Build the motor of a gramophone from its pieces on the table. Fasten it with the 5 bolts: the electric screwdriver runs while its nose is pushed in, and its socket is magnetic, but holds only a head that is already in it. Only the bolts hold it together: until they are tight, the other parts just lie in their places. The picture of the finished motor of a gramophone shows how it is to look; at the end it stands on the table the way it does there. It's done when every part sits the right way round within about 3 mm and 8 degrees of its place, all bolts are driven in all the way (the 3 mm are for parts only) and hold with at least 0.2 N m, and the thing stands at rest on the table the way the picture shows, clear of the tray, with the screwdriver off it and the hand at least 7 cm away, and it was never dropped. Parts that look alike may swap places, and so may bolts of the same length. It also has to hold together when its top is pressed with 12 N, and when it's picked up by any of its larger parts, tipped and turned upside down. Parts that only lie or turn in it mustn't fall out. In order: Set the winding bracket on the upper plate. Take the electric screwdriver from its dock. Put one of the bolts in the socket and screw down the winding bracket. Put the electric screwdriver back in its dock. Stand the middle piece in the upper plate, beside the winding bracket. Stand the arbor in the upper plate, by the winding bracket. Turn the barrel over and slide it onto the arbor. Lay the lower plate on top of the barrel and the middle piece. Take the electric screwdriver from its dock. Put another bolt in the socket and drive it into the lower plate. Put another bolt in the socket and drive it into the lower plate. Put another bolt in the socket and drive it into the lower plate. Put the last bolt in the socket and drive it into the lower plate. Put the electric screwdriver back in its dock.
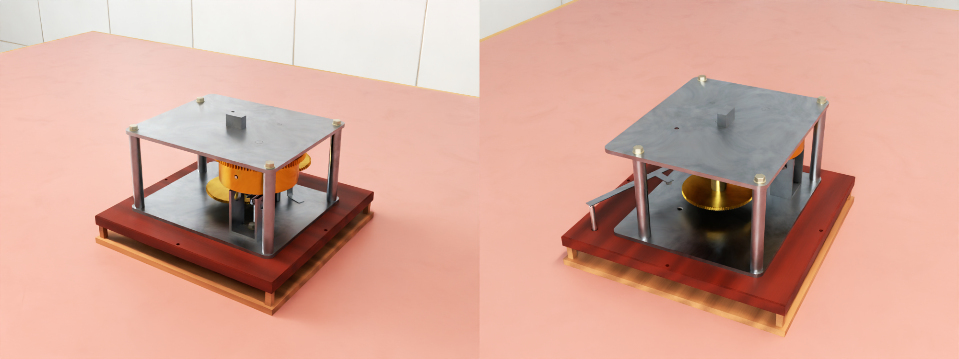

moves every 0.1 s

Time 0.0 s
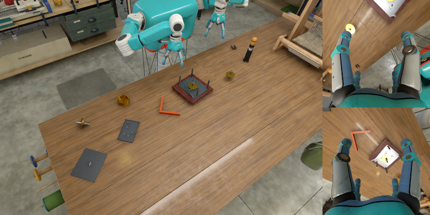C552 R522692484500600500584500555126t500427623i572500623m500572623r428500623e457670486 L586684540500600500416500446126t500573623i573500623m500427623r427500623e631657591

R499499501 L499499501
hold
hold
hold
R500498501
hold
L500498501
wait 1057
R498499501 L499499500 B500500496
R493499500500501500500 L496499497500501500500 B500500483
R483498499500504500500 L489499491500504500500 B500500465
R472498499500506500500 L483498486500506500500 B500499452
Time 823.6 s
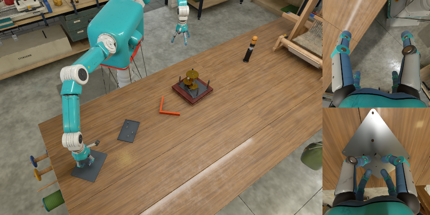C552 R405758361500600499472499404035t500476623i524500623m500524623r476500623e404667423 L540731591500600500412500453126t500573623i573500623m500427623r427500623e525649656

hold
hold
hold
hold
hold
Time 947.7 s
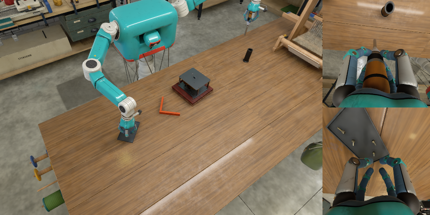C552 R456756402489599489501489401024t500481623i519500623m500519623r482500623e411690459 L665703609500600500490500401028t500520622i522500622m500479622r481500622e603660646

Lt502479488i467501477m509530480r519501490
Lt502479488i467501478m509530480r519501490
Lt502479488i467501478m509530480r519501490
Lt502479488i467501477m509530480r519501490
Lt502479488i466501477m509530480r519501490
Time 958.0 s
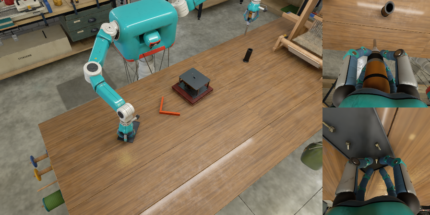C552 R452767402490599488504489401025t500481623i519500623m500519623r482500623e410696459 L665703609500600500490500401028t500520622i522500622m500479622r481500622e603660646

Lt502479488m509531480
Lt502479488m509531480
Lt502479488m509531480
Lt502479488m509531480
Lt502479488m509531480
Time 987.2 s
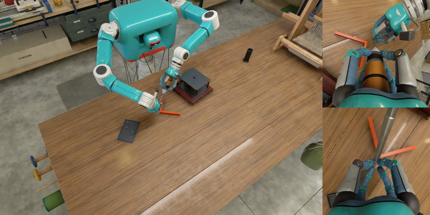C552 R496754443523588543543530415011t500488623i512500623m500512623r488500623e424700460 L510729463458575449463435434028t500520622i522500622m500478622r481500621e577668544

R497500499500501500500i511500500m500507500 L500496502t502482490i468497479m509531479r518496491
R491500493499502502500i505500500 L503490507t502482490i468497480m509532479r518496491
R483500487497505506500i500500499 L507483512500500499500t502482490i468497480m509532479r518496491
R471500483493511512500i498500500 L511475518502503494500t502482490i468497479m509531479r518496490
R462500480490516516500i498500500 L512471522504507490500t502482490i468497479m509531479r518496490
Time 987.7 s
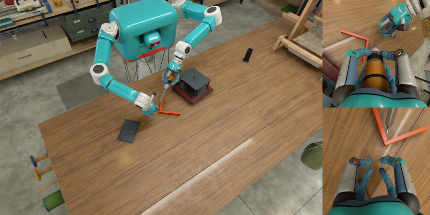C552 R486755436516593534528529408024t500482623i520500623m500519623r481500623e420698459 L514721469461578451457438434028t500520622i522500622m500478622r481500621e580663547

R457500479487518517500 L512469522506510488500t502482490i468497479m509531479r518496490
R457500479486520517500 L512469522507511487500t502482490i468497479m509531479r518496490
R458499479485521516500 L513470523507511487500t502482490i468497479m509531479r518496491
R458499480484520514500 L514471525507511488500t502482490i468497479m509531479r518496491
R460498482484519512500 L514474527508512488500t502482490i467497479m509531479r518496491
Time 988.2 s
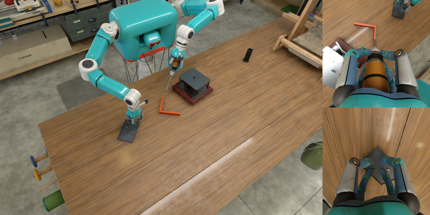C552 R462756424494600505485504401024t500482623i519500623m500519623r481500623e406691459 L521706482473591469432459439028t500520622i522500622m500478622r481500621e582652553

R464498484485517510500 L514479527508513488500t502482490i467497479m509531479r518496491
R473499488489513507500 L514483525508513489500t502482490i467497479m509531479r518496491
R482500493493508504500 L514486525509513489500t502482490i468497479m509531479r518496490
R491499497497504502500 L515489525509513490500t502482490i468496479m509531479r518496490e498489506
R497499500499501501500 L515492525509512491500t502482490i468496479m509531479r518496491
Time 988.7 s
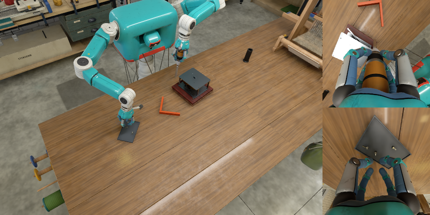C552 R451756419484598492468487406024t500482623i519500623m500519623r481500623e400688461 L530700496487599489413483454028t500520622i522500622m500478622r481500621e583645558

L514495525509512491500t502482490i467496479m509532479r518496491
L512499522509511492500t502482490i467496479m509532479r518496491
R500498501 L507504511507508494500t502482490i468496479m509532478r518496490
L501507502505506497500t502482490i468496480m509531479r518496491
L499505500t502482490i468496480m509532479r518496491
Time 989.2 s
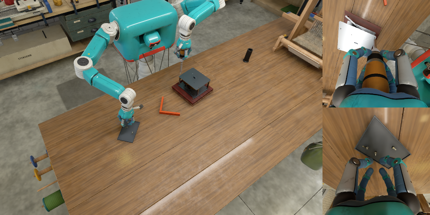C552 R451756419484598492469487406024t500482623i519500623m500519623r481500623e400688461 L535702503497600502405498468028t500520622i522500622m500478622r481500621e582645558

Lt502482490i468496479m509532478r518496490
Lt502482490i468496479m509532478r518496490
Lt502482490i468496479m509532478r518496490
Lt502482490i468496480m509532479r518496491
Lt502482490i468496480m509532479r518496491
Lt502482490i468496479m509532478r518496490
Lt502482490i468496479m509532478r518496490
Lt502482490i468496479m509532478r518496490
Lt502482490i468496480m509532479r518496491
Lt502482490i468496480m509532479r518496491
Lt502482490i468496479m509532478r518496490
Lt502482490i468496479m509532478r518496490
Lt502482490i468496479m509532478r518495490
Lt502482490i468496480m509532479r518495491
Lt502482490i468496480m509532479r518495491
Lt502482490i468496480m509532479r518495491
Lt502482490i468496479m509532478r518495490
Lt502482490i468496479m509532478r518495490
Lt502482490i468496479m509532478r518495490
Lt502482490i468496480m509532479r518495491
Lt502482490i468496480m509532479r518495491
Lt502482490i468496480m509532479r518495491
Lt502482490i468496479m509532478r518495490
Lt502482490i468496479m509532478r518495490
Lt502482490i468496479m509532478r518495490
Lt502482490i468496480m509532479r518495491
Lt502482490i468496480m509532479r518495491
Lt502482490i468496480m509532479r518495491
Lt502482490i468496479m509532478r518495490
Lt502482490i468496479m509532478r518495490
Lt502482490i468496479m509532478r518495490
Lt502482490i468496480m509532479r518495491
Lt502482490i468496480m509532479r518495491
Lt502482490i468496480m509532479r518495491
Lt502482490i468496479m509532478r518495490
Lt502482490i468496479m509532478r518495490
Lt502482490i468496480m509532479r518495491
Lt502482490i468496480m509532479r518495491
Lt502482490i468496480m509532479r518495491
Lt502482490i468496479m509532478r518495490
Lt502482490i468496479m509532478r518495490
Lt502482490i468496480m509532479r518495491
Lt502482490i468496480m509532479r518495491
Lt502482490i468496480m509532479r518495491
Lt502482490i468496479m509532478r518495490
Lt502482490i468496479m509532478r518495490
Lt502482490i468496480m509532479r518495491
Lt502482490i468496480m509532479r518495491
Lt502482490i468496480m509532479r518495491
Lt502482490i468496479m509532478r518495491
Lt502482490i468496479m509532478r518495490
Lt502482490i468496480m509532479r518495491
Lt502482490i468496480m509532479r518495491
Lt502482490i468496480m509532479r518495491
Lt502482490i468496479m509532478r518495490
Lt502482490i468496479m509532478r518495490
Lt502482490i468496480m509532479r518495491
Lt502482490i468496480m509532479r518495491
Lt502482490i468496480m509532479r518495491
Lt502482490i468496479m509532478r518495491
Lt502482490i468496479m509532478r518495490
Lt502482490i468496480m509532479r518495491
Lt502482490i468496480m509532479r518495491
Lt502482490i468496480m509532479r518495491
Lt502482490i468496479m509532478r518495490
Lt502482490i468496479m509532478r518495490
Lt502482490i468495480m509532479r518495491
Lt502482490i468495480m509532479r518495491
Lt502482490i468495480m509532479r518495491
Lt502482490i468495479m509532478r518495490
Lt502482490i468495479m509532478r518495490
Lt502482490i468495480m509532479r518495491
Lt502482490i468495480m509532479r518495491
Lt502482490i468495480m509532479r518494491
Lt502483490i468495479m509532478r518494491
Lt502483490i468495479m509532478r518494490
Lt502482490i468495479m509532478r518494490
Lt502482490i468495480m509532478r518494491
Lt502482490i468495480m509532478r518494491
Lt502482491i468495480m509532479r518494491
Lt502483491i468495480m509532479r518494491
Lt502483491i468495480m509532479r518494491
Lt502482491i468495480m509532478r518494491
Lt502482491i468495480m509532478r518494491
Lt502482491i468495480m509532478r518494491
Lt502482490i468495480m509532478r518494491
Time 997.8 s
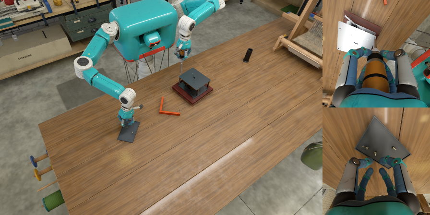C552 R451756419484598492469487406024t500482623i519500623m500519623r481500623e400688461 L535702503497600503405498468028t500520622i522500622m500479622r481500621e582645558

Lt502482490i468495480m509532478r518494491
Lt502482490i468495480m509532478r518494491
Lt502482490i468495480m509532478r518494491
Lt502482490i468495480m509532478r518494491
Lt502482490i468495480m509532478r518494491
Lt502482490i468495480m509532478r518494491
Lt502482490i468495480m509532478r518494491
Lt502482490i468495480m509532478r518494491
Lt502482490i468495480m509532478r518494491
Lt502482490i468495480m509532478r518494491
Lt502482490i468495480m509532478r518494491
Lt502482490i468495480m509532478r518494491
Lt502482490i468495480m509532478r518494491
Lt502482490i468495480m509532478r518494491
Lt502482490i468495480m509532478r518494491
Lt502482490i468495480m509532478r518494491
L500502501500500499500t502482490i468495480m509532478r518494491
L500508501t502482490i468495480m509532478r518494491
L500510501t502482490i468495480m509532478r518494491
L500509501t502482490i468495480m509532478r518494491
L500506501t502482490i468495480m509532478r518494491
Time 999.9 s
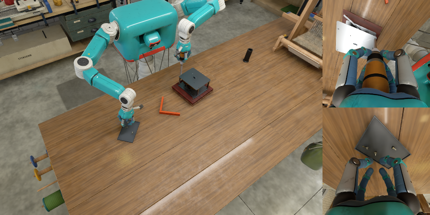C552 R451756419484598492469487406024t500482623i519500623m500519623r481500623e400688461 L535707503498600503405499468028t500520622i522500622m500479622r481500621e583647557

L500503502t502482490i468495480m509532478r518494491
L500502501t502482490i468495480m509531479r518494491
Lt502482490i468495480m509531479r518494491
L500501501t502482490i468495480m509531479r518494491
Lt502482491i468495480m509531480r518494491
Lt502483490i468495480m509531479r518494491
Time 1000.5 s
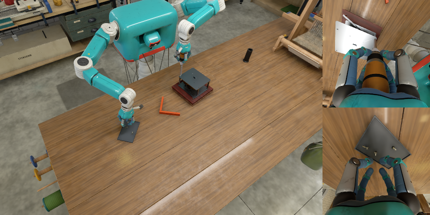C552 R451756419484598492469487406024t500482623i519500623m500519623r481500623e400688461 L535708503498600503405499468028t500520622i522500622m500479622r481500621e583648557

Lt502482490i468495480m509531479r518494491
Lt502482490i468495480m509531479r518494491
Lt502483490i468495480m509531479r518494491
Lt502483490i468495480m509531479r518494491
L500499501t502483490i468495480m509531479r518494491
L500498501t502483491i468495480m509531480r518494491
L500497501t502483491i468495481m509531480r518494491
Lt502483491i468495480m509531479r518494491
L501497501t502482491i468495480m509532479r518494491
L500498502t502482491i468495480m509532479r518494491
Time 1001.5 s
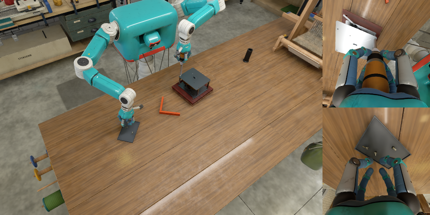C552 R451756419484598492469487406024t500482623i519500623m500519623r481500623e400688461 L535708503498600503405499468028t500520622i522500622m500479622r481500621e583648557

L499498502t502482491i468495480m509531479r518494491
Lt502482490i468495480m509531479r518494491
L498498501t502482490i468495480m509531479r518494491
Lt502482490i468495480m509531479r518494491
L498498500t502482490i468495480m509531479r518494491
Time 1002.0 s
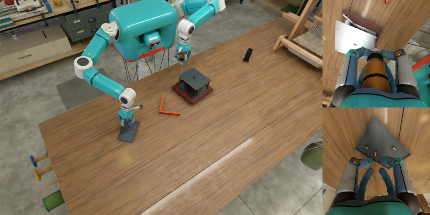C552 R451756419484598492469487406024t500482623i519500623m500519623r481500623e400688461 L535708504498600503405499468028t500520622i522500622m500479622r481500621e583647557

L498498499t502482490i468495479m509531479r518494490
L499498499t502482490i468495479m509531479r518494490
L501498500t502482490i468495479m509531479r518494491
Lt502482490i468495480m509531479r518494491
L502498501t502482490i468495480m509532479r518494491
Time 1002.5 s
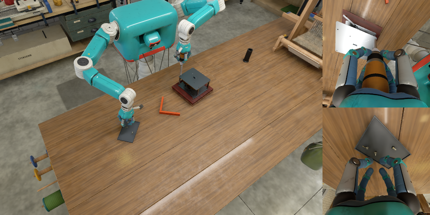C552 R451756419484598492469487406024t500482623i519500623m500519623r481500623e400688461 L535708503498600503405499468028t500520622i522500622m500479622r481500621e583648557

L501499502t502482491i468495480m509532479r518494491
Lt502482491i468495480m509531479r518494491
L500498503t502482491i468495480m509532479r518494491
L499497503t502482490i468495479m509532478r518494490
Lt502482490i468495480m509532478r518494491
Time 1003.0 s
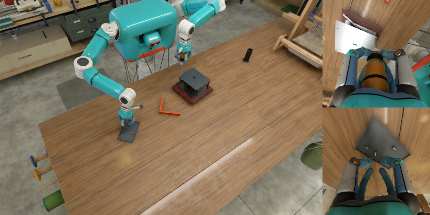C552 R451756419484598492469487406024t500482623i519500623m500519623r481500623e400688461 L535708504498600503405499468028t500520622i522500622m500479622r481500621e584648557

L498498500t502482490i468495480m509532478r518494491
L499499499t502482491i468495480m509532479r518494491
L499500500t502483491i468495480m509531479r518494491
L499500501t502482490i468495479m509531479r518494491
Lt502482490i468495479m509532478r518494490
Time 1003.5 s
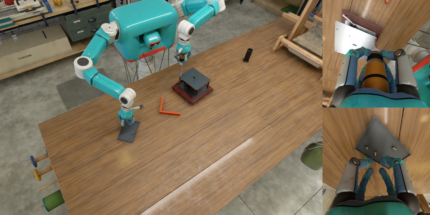C552 R451756419484598492469487406024t500482623i519500623m500519623r481500623e400688461 L535709503498600503405499468028t500520622i522500622m500479622r481500621e583648557

L500499501t502482490i468495479m509532478r518494490
Lt502483491i468495480m509532479r518494491
Lt502483491i468495480m509531479r518494491
Lt502482491i468495480m509532479r518494491
Lt502482490i468495479m509532478r518494491
Lt502482490i468495479m509532478r518494490e513540490
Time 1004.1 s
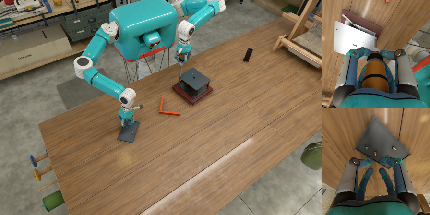C552 R451756419484598492469487406024t500482623i519500623m500519623r481500623e400688461 L535709503498600503405499468028t500520622i522500622m500479622r481500621e583648557

Lt502482491i468495480m509532479r518494491
Lt502482490i468495480m509531479r518494491
Lt502482490i468495479m509532478r518494490
Lt502483490i468495479m509532478r518494491
Lt502483491i468495480m509532479r518494491
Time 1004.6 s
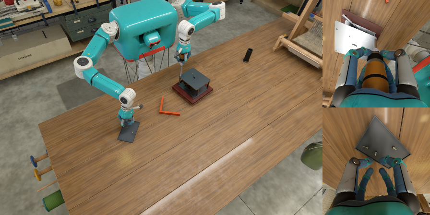C552 R451756419484598492469487406024t500482623i519500623m500519623r481500623e400688461 L535709503498600503405499468028t500520622i522500622m500479622r481500621e587658554

Lt502483491i468495480m509532479r518494491
Lt502483491i468495480m509532479r518494491
Lt502483490i468495479m509532478r518494490
Lt502483491i468495480m509532479r518494491
L499498501t502483491i468495480m509532479r518494491
L499499501t502483491i468495480m509532479r518494491
L499501501t502483491i468495480m509532479r518494491
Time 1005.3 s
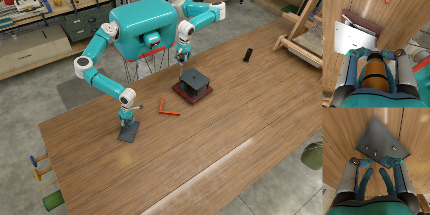C552 R451756419484598492469487406024t500482623i519500623m500519623r481500623e400688461 L535709503498600503405499468028t500520622i522500622m500479622r481500621e587658554

L499503501t502483491i468495480m509532479r518494491
L499504501t502483491i468495480m509531479r518494491
L500504501t502483491i468495480m509531480r518494491
Lt502483491i468495480m509531480r518494491
L500502501t502483491i468495480m509531480r518494491
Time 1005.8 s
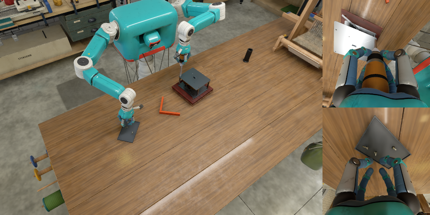C552 R451756419484598492469487406024t500482623i519500623m500519623r481500623e400688461 L535710503498600503405499468028t500520622i522500622m500479622r481500621e587659554

Lt502483491i468495480m509531479r518494491
L500503501t502483491i468495480m509531479r518494491
Lt502483491i468495480m509531480r518494491
Lt502483491i468495480m509531480r518494491
Lt502483491i468495480m509531480r518494491
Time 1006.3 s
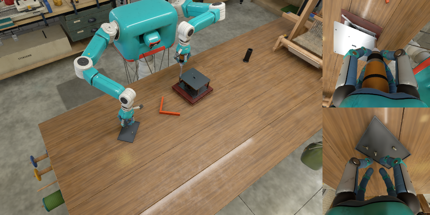C552 R451756419484598492469487406024t500482623i519500623m500519623r481500623e400688461 L535711503498600503405499468028t500520622i522500622m500479622r481500621e587659554

Lt502483491i468495480m509531480r518494491
L500503501t502483491i468495480m509531480r518494491
Lt502483491i468495480m509531480r518494491
Lt502483491i468495480m509531480r518494491
Lt502483491i468495480m509531480r518494491
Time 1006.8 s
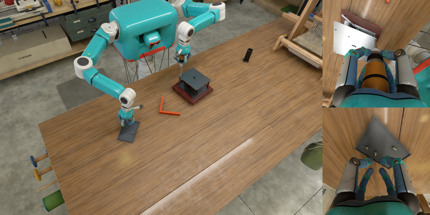C552 R451756419484598492469487406024t500482623i519500623m500519623r481500623e400688461 L535711503498600503405499468028t500520622i522500622m500479622r481500621e587659554

Lt502483491i468495480m509531480r518494491
L500503502t502483491i468495480m509531480r518494491
Lt502483491i468495480m509531480r518494491
Lt502483491i468495480m509531480r518494491
Lt502483491i468495480m509531479r518494491
